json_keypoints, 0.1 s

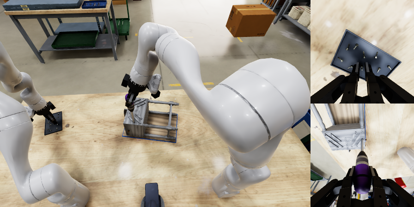R 359 72 314, 10 36 -93, -97 26 0, 33. L 474 573 31, 0 0 -100, 68 74 0, 12. Camera -84 -5 821, 63 -4 -77, -7 -100 0
{"right": {"points": [347.5, 28.9, 425.6, 384.8, 65.2, 314.3, 333.4, 79.1, 314.4]}, "left": {"points": [473.8, 573.2, 150.5, 484.8, 585.0, 30.5, 462.9, 561.2, 30.6]}}

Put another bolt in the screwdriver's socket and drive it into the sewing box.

{"right": {"points": [346.3, 29.4, 420.8, 378.4, 66.9, 309.4, 338.0, 77.8, 309.3]}, "left": {"points": [474.3, 572.6, 150.0, 485.2, 584.4, 30.0, 463.3, 560.6, 30.0]}}
